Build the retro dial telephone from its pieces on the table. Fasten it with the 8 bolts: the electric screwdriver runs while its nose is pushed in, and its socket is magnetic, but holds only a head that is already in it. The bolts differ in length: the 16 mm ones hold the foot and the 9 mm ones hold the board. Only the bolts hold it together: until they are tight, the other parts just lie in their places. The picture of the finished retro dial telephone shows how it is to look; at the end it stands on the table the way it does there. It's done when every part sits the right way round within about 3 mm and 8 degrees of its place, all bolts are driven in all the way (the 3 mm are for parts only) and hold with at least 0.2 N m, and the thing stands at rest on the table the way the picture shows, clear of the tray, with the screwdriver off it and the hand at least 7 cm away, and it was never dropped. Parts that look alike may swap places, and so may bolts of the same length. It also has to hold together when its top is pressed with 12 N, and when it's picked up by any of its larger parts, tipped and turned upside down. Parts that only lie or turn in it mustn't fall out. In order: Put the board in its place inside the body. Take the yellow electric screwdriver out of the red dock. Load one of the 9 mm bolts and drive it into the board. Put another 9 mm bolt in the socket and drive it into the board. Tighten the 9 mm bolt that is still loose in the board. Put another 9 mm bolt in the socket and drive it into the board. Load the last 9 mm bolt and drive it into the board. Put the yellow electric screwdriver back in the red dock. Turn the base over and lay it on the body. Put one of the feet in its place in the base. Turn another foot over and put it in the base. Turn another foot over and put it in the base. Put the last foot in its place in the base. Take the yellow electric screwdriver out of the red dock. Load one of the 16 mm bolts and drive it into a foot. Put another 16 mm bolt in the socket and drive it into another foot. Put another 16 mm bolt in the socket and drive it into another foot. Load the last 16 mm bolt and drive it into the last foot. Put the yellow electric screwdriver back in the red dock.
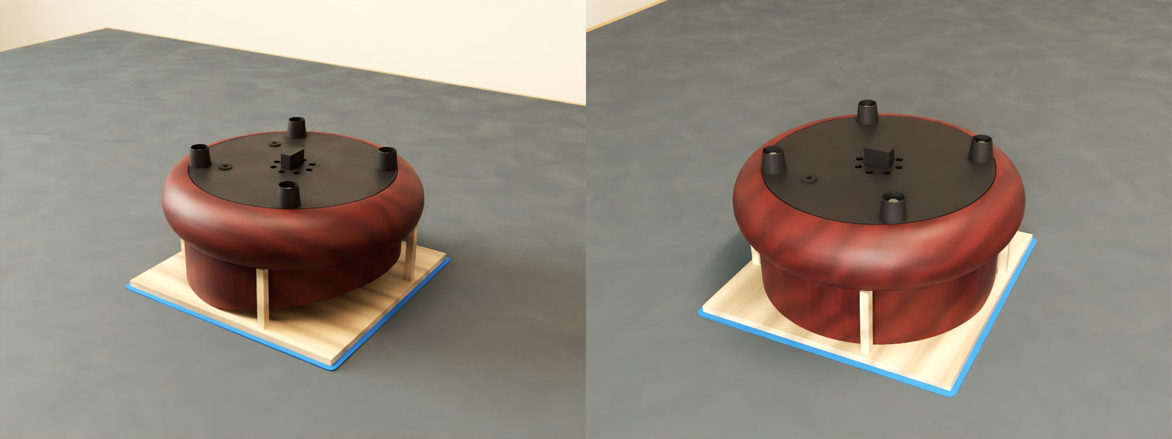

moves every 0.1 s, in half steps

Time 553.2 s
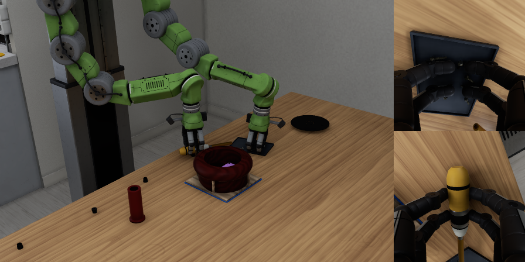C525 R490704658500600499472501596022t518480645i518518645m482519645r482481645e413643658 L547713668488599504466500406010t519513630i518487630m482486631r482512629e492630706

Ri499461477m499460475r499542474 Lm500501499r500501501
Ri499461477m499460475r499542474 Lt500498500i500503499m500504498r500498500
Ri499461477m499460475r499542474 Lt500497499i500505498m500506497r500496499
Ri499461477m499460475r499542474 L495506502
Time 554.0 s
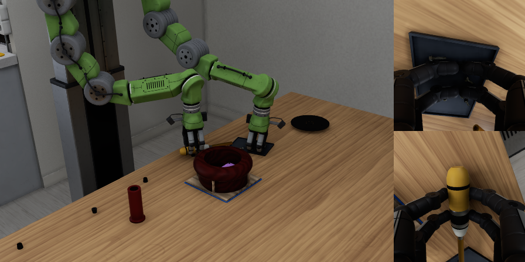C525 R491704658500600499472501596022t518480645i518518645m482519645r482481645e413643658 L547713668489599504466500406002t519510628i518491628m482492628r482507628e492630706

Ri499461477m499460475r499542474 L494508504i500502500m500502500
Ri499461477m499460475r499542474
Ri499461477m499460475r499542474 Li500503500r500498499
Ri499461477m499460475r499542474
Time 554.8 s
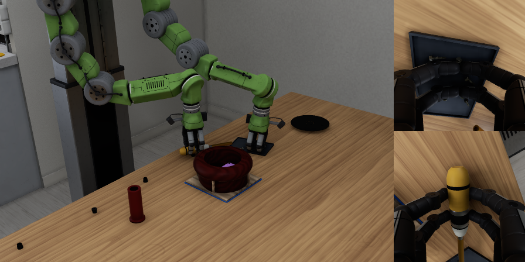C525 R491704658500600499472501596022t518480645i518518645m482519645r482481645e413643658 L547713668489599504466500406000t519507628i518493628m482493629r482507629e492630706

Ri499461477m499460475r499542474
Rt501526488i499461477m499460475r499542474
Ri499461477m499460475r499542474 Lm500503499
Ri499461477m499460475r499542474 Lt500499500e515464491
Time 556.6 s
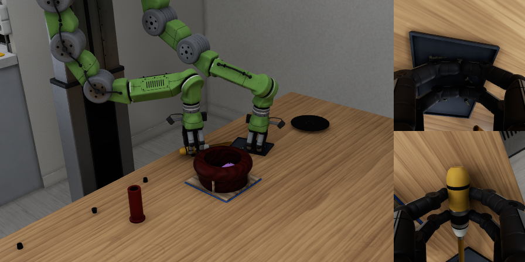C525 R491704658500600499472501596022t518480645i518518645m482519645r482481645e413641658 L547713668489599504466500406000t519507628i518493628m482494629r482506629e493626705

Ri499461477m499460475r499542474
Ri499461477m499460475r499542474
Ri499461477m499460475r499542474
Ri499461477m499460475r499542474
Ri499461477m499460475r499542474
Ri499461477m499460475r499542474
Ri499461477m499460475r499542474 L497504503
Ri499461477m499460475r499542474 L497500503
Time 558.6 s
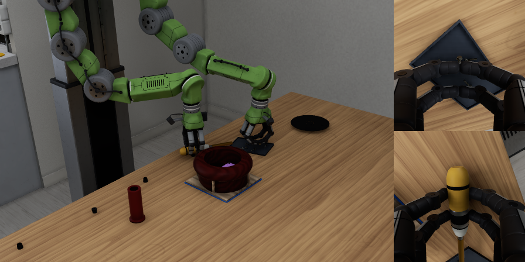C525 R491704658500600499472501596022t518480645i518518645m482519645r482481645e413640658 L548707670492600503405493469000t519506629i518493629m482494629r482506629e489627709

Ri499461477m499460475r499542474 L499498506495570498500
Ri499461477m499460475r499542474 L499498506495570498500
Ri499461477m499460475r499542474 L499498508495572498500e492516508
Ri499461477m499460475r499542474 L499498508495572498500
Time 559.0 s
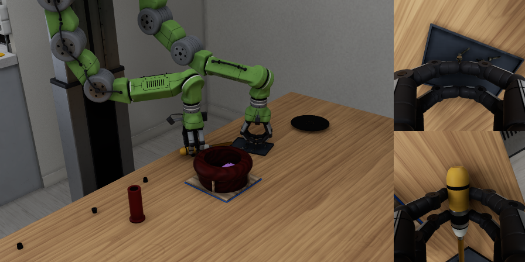C525 R491704658500600499472501596022t518480645i518518645m482519645r482481645e413640658 L548707672495600502403495523000t519506629i518493629m482494629r482506629e486629711

Ri499461477m499460475r499542474 L499498508496570498500
Ri499461477m499460475r499542474 L499498506496570498500
R506498501i499461477m499460475r499542474 L498500505496570498500
R517498501i499461477m499460475r499542474 L498500505497570497500i500512492
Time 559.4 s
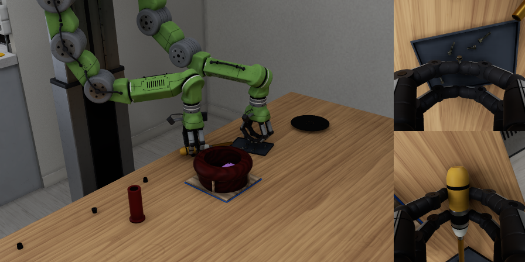C525 R491704658500600499472501596022t518480645i518518645m482519645r482481645e414641658 L548707673497600501428497570000t519506629i518493629m482494629r482506629e485631712

R531496503i499461477m499460475r499542474 L499498506497568497500
R541494505i499461477m499460475r499542474 L499498506499562497500t500495497
R545492507i499461477m499460475r499542474 L498498505499548497500
R543494506i499461477m499460475r499542474 L498498504499532497500
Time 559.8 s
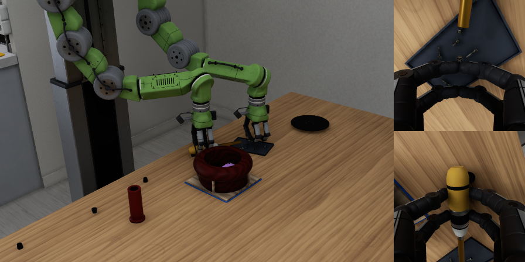C525 R500704659500600499472501596022t518480645i518518645m482519645r482481645e423638658 L549707674500600500467500594000t519506629i518493630m482494629r482506629e483633714

R533494504501502498500i499461477m499460475r499542474
R519496502i499461477m499460475r499542474 L497498501500504500500i500512491
R509496500t501527487i499461477m499460475r499542474
Ri499461477m499460475r499542474
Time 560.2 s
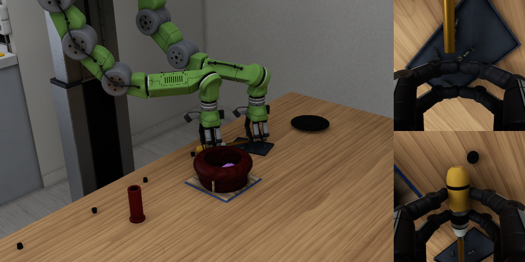C525 R506704659500600500473500596022t518480645i518518645m482519645r482481645e428635658 L549707674500600500473500596000t519506629i518493630m482494629r482506629e483633714

Ri499461477m499460475r499542474
Ri499461477m499460475r499542474
Ri499461477m499460475r499542474
Ri499461477m499460475r499542474
Ri499461477m499460475r499542474
Ri499461477m499460475r499542474 Lt500495498
Ri499461477m499460475r499542474
Ri499461477m499460475r499542474
Ri499461477m499460475r499542474
Ri499461477m499460475r499542474
Ri499461477m499460475r499542474
Ri499461477m499460475r499542474
Ri499461477m499460475r499542474
Ri499461477m499460475r499542474 Li500512490
Ri499461477m499460475r499542474
Ri499461477m499460475r499542474
Ri499461477m499460475r499542474
Ri499461477m499460475r499542474
Ri499461477m499460475r499542474
Ri499461477m499460475r499542474
Ri499461477m499460475r499542474
Ri499461477m499460475r499542474
Ri499461477m499460475r499542474
Ri499461477m499460475r499542474 Lt500496498i500513490
Ri499461477m499460475r499542474
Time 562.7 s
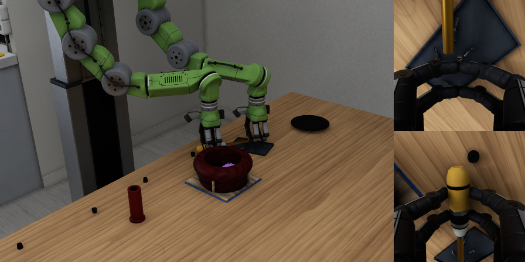C525 R506703659500600500473501596022t519480645i518518645m482519645r482481645e428635658 L549707674500600500473500596000t519506629i518494630m482494629r482506629e483633714

Ri499461477m499460475r499542474
Ri499461477m499460475r499542474
Ri499461477m499460475r499542474
Rt499526488i499461477
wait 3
Li500513489
hold
Ri499461477 Lt500496499
Ri499461477
Ri499461477
Ri499461477m499460475
Ri499461477m499460475
Ri499461477m499460475
Ri499461477m499460475r499542474
Ri499461477m499460475r499542474
Ri499461477m499460475r499542474
Ri499461477m499460475r499542474
Ri499461477m499460475r499542474
Ri499461477m499460475r499542474
Rt501527487i499461477m499460475r499542474
Ri499461477m499460475r499542474
Ri499461477m499460475r499542474
Ri499461477m499460475r499542474
Ri499461477m499460475r499542474 Li500513488
Ri499461477m499460475r499542474
Ri499461477m499460475r499542474
Ri499461477m499460475r499542474
Ri499461477m499460475r499542474 Lt500497500
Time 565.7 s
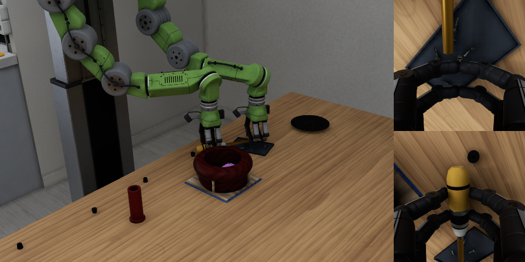C525 R506703659500600500473501596022t519480645i518518645m482519645r482481645e428635658 L549707674500600500473500596000t519506629i518494630m482494629r482506629e483633714

Ri499461477m499460475r499542474
Ri499461477m499460475r499542474
Ri499461477m499460475r499542474
Ri499461477
hold
hold
hold
hold
hold
Li500514488
hold
Rt499526488
hold
hold
hold
hold
Li500514487
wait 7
L496498498
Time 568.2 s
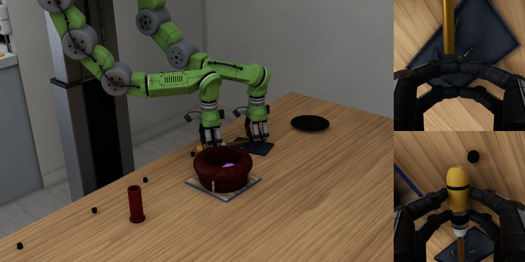C525 R506703659500600500473501596022t518480645i518518645m482519645r482481645e428635658 L549707674500600500473500596000t519506629i518494630m482494629r482506629e483633714

L499498493
L500498489
L501496487t500498501
Ri499461477 L499496487
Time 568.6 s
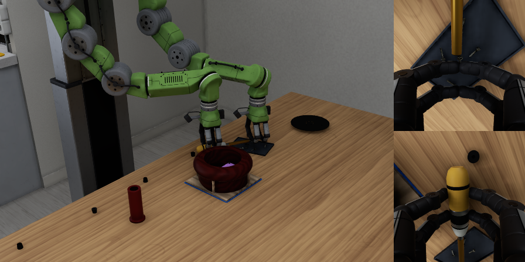C525 R506703659500600500473501596022t518480645i518518645m482519645r482481645e428635658 L549707672500600500473500596000t519506629i518494630m482494629r482506629e484632713

Ri499461477 L497496492
Ri499461477 L495498498
Ri499461477
Rt501527487i499461477 L496498500
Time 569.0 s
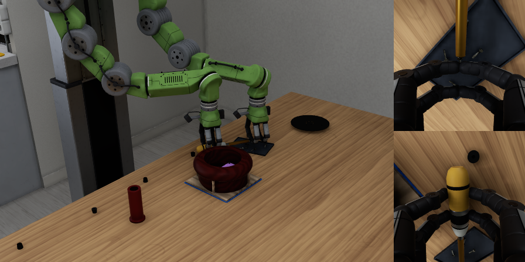C525 R506703659500600500473501596022t518480645i518518645m482519645r482481645e428635658 L549707671500600500473500596000t519506629i518494630m482494629r482506629e484632712

Ri499461477m499460475 L494498499
Ri499461477m499460475r499542474 L493498497
Ri499461477m499460475r499542474 L491498496
Ri499461477m499460475r499542474 L490498498t500492495i500509495m500511494r500489494
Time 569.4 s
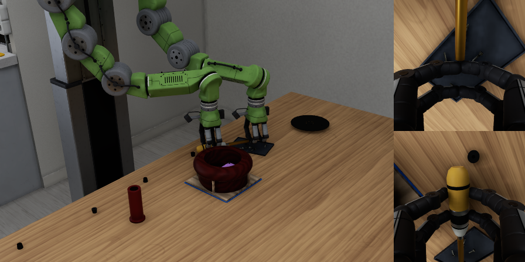C525 R506703659500600500473500596022t519480645i518518645m482519645r482481645e428635658 L548707671500600500473500596000t519507630i518496628m482494629r482506629e483632712

Ri499461477m499460475r499542474 L490498498
Ri499461477m499460475r499542474 L497498501
Ri499461477 Li500510494m500512493r500488493
L500498500
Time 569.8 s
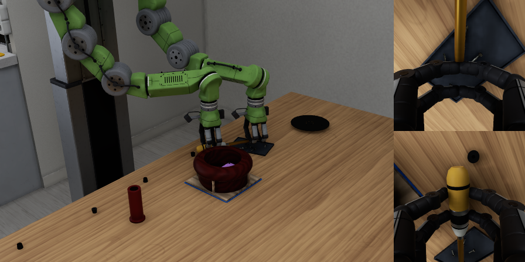C525 R506703659500600500473501596022t519480645i518518645m482519645r482481645e428635658 L547707671500600500473500596000t519505629i518495629m482494629r482506629e483632712

hold
Li500511494
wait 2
Lt500493496
Lr500487493
hold
Li500511493m500513493
L496498500
R496498500t499527488 L491496500m500513492
L489496500m500513492r500487492
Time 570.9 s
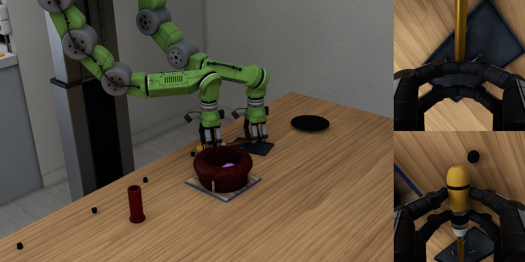C525 R506703659500600500473501596022t519480645i518518645m482519645r482481645e428635658 L547707671500600500473500596000t519505629i518496629m482494630r482505630e482632713

L489498500
Rt500527487 L490498498
L490500498
hold
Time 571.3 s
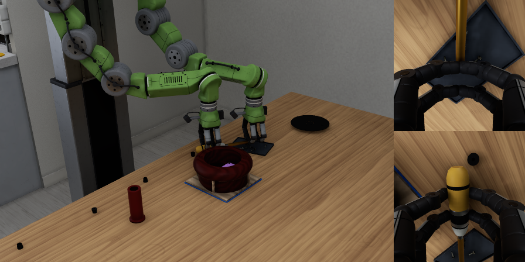C525 R505704659500600499473501596022t518480646i518518645m482519645r482481645e428635658 L546706670500600500473500596000t519505629i518496629m482494630r482505630e482633713

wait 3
L496500500t500494496i500509494m500511493r500489493
L497500501t500499499i500502498m500504497r500496497
R501494503 L499500502t500504501i500496501m500497500r500503500
R499494502 Lt500505501i500494501m500496500r500505500
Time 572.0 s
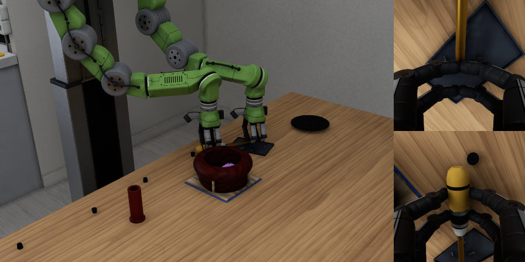C525 R505704659500600499473501596022t518480645i518518645m482519645r482481645e428635658 L546707670500600500473500596000t519507630i518494629m482493630r482507630e482633713

R494494499
R487494499 Lt500503501i500497501
R482496496
R478498495
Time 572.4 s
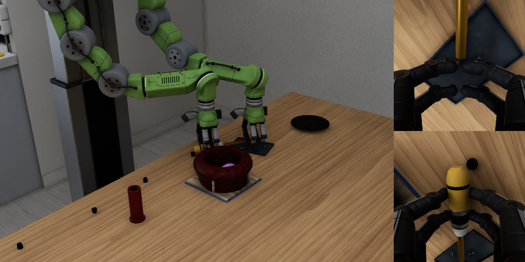C525 R503703659501600500473501596022t518480646i518518645m482519645r482481645e426636658 L546707671500600500473500596005t519511631i518490630m482490630r482510630e482633713

R480498496
R484500497 Lt500499500
R488500497
R490498498
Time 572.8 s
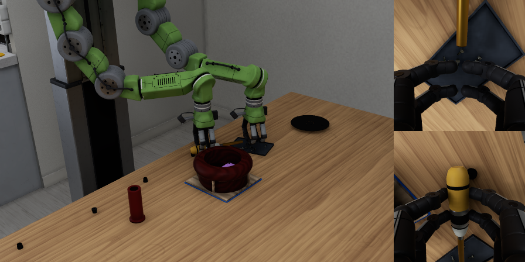C525 R500703658501600500473501596022t518480646i518518645m482519645r482481645e423638658 L546707671500600500473500596004t519510631i518490631m482490630r482510630e482633713

hold
R496498498
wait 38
Rm499460475
Rm499460475
Rm499460475
Rm499460475
Rm499460475
Rm499460475
Rm499460475
Rm499460475
Ri499461478m499460475
Ri499461478m499460475
Rm499460475
Rm499460475
Rm499460475
Rm499460475
Rm499460475
Rm499460475
Rm499460475
Ri499461478m499460475r499541474
Ri499461478m499460475r499541474
Ri499461477m499460475r499541474
Ri499461477m499460475r499542474
Ri499461477m499460475r499542474
Ri499461478m499460475r499541474
Ri499461478m499460475r499541474
Ri499461477m499460475r499541474
Ri499461477m499460475r499541474
Ri499461477m499460475r499541474
Rm499460475r499541474
Rm499460475r499541474
Rm499460475r499541474
Rm499460475r499541474
Rm499460475r499541474
Rm499460475r499541474
Rm499460475r499541474
Rm499460475r499541474
Rm499460475r499541474
Rm499460475r499541474
Rm499460475r499541474
Rm499460475r499541474
Rm499460475r499541474
Rm499460475r499541474
Rm499460475r499541474
Rm499460475r499541474
Ri499461478m499460475r499541474
Ri499461478m499460475r499541474
Ri499461477m499460475r499541474
Ri499461477m499460475r499541474
Ri499461477m499460475r499541474
Rt500528486i499461478m499460475r499541474
Ri499461478m499460475r499541474
Ri499461477m499460475r499541474
Ri499461477m499460475r499541474
Ri499461477m499460475r499541474
Ri499461477m499460475r499541474
Ri499461477m499460475r499541474
Ri499461477m499460475r499541474
Ri499461477m499460475r499541474
Ri499461477m499460475r499541474
Ri499461477m499460475r499541474
Ri499461477m499460475r499541474
Ri499461477m499460475r499541474
Ri499461477m499460475r499541474
Ri499461477m499460475r499541474
Ri499461477m499460475r499541474
Ri499461477m499460475r499541474
Ri499461477m499460475r499541474
Ri499461477m499460475r499541474
Ri499461477m499460475r499541474
Ri499461477m499460475r499541474
Ri499461477m499460475r499541474
Ri499461477m499460475r499541474
Ri499461477m499460475r499541474
Ri499461477m499460475r499541474
Ri499461477m499460475r499541474
Ri499461478m499460475r499541474
Ri499461478m499460475r499541474
Ri499461477m499460475r499541474
Ri499461477m499460475r499541474
Ri499461477m499460475r499541474
Ri499461478m499460475r499541474
Ri499461478m499460475r499541474
Ri499461477m499460475r499541474
Ri499461477m499460475r499541474
Ri499461477m499460475r499541474
Ri499461478m499460475r499541474
Ri499461478m499460475r499541474
Ri499461478m499460475r499541474
Ri499461477m499460475r499541474
Ri499461477m499460475r499541474
Ri499461478m499460475r499541474
Ri499461478m499460475r499541474
Ri499461478m499460475r499541474
Ri499461477m499460475r499541474
Ri499461477m499460475r499541474
Ri499461478m499460475r499541474
Ri499461478m499460475r499541474
Ri499461478m499460475r499541474
Ri499461478m499460475r499541474
Ri499461478m499460475r499541474
Ri499461478m499460476r499541475
Ri499461478m499460476r499541475
Ri499461478m499460475r499541474
Ri499461478m499460475r499541474
Ri499461478m499460475r499541474
Ri499461478m499460476r499541475
Ri499461478m499460476r499541475
Ri499461478m499460476r499541475
Ri499461478m499460475r499541474
Ri499461478m499460475r499541474
Ri499461478m499460476r499541475
Ri499461478m499460476r499541475
Ri499461478m499460476r499541475
Ri499461478m499460476r499541475
Ri499461478m499460476r499541475
Ri499461478m499460476r499541475
Ri499461478m499460476r499541475
Ri499461478m499460476r499541475
Ri499461478m499460476r499541475
Ri499461478m499460476r499541475
Ri499461478m499460476r499541475
Ri499461478m499460476r499541475
Ri499461478m499460476r499541475
Ri499461478m499460476r499541475
Ri499461478m499460476r499541475
Ri499461478m499460476r499541475
Ri499461478m499460476r499541475
Ri499461478m499460476r499541475
Ri499461478m499460476r499541475
Ri499461478m499460476r499541475
Ri499461478m499460476r499541475
Ri499461478m499460476r499541475
Ri499461478m499460476r499541475
Ri499461478m499460476r499541475
Ri499461478m499460476r499541475
Ri499461478m499460476r499541475
Ri499461478m499460476r499541475
Ri499461478m499460476r499541475
Ri499461478m499460476r499541475
Ri499461478m499460476r499541475
Ri499461478m499460476r499541475
Ri499461478m499460476r499541475
Ri499461478m499460476r499541475
Ri499461478m499460476r499541475
Ri499461478m499460476r499541475
Ri499461478m499460476r499541475
Ri499461478m499460476r499541475
Ri499461478m499460476r499541475
Ri499461478m499460476r499541475
Ri499461478m499460476r499541475
Ri499461478m499460476r499541475
Ri499461478m499460476r499541475
Ri499461478m499460476r499541475
Ri499461478m499460476r499541475
Ri499461478m499460476r499541475
Ri499461478m499460476r499541475
Ri499461478m499460476r499541475
Ri499461478m499460476r499541475
Ri499461478m499460476r499541475
Ri499461478m499460476r499541475
Ri499461478m499460476r499541475
Ri499461478m499460476r499541475
Ri499461478m499460476r499541475
Ri499461478m499460476r499541475
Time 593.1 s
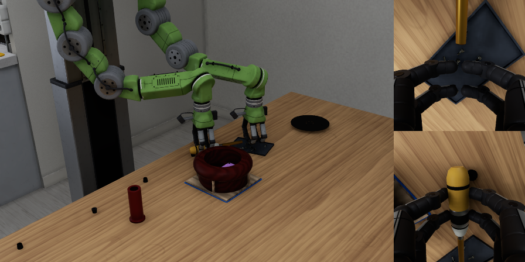C525 R500703658500600500473501596022t518480645i518518645m482519645r482481645e422638658 L546707671500600500473500596004t519510631i518490631m482490630r482510630e482633713

R487498499i499461478m499460476r499541475 L505494498503498488500t500495500i500505500m500505500r500495500
R470498498i499461478m499460476r499541475 L520488494509496469500
R450498495i499461478m499460476r499541475 L522486495511496465500t500495500i500505500
R433498492500500500500i499461478m499460476r499541475 L508490497506498481500t500499499i500502499m500501499r500499499
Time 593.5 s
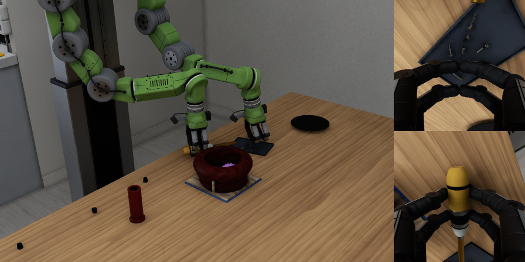C525 R492703657501600500473501596022t518480645i518518645m482519645r482481645e416640657 L550705670517598506471500596000t519506632i518493631m482493631r482507631e478634713

R435498493i499461478m499460476r499541475 Lt500496497i500507496m500506497r500494497
R448498494499500502500i499461478m499460476r499541475 Lt500493494i500512492m500511493r500489493
R469498497i499461478m499460476r499541475 Lt500491494i500514491m500514492r500486492
R487500501i498461478m499460476r499541475 Lm500513492r500487492
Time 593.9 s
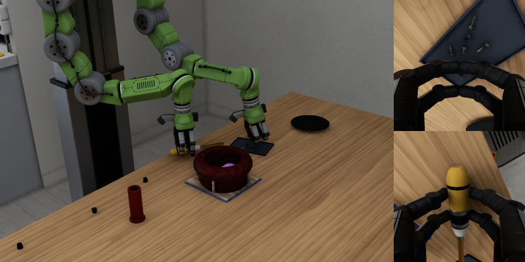C525 R482703656500600499473501596022t518480645i518518645m482519645r482481645e406642657 L550705670518598506471500596000t519505630i518495630m482495630r482506630e478634713

Ri498461478m499460476r499541475
Ri498461478m499460476r499541475
Ri498461478m499460476r499541475
Ri498461478m499460476r499541475
Ri498461478m499460476r499541475
Ri498461478m499460476r499541475
Ri498461478m499460476r499541475
Ri498461478m499460476r499541475
Ri498461478m499460476r499541475
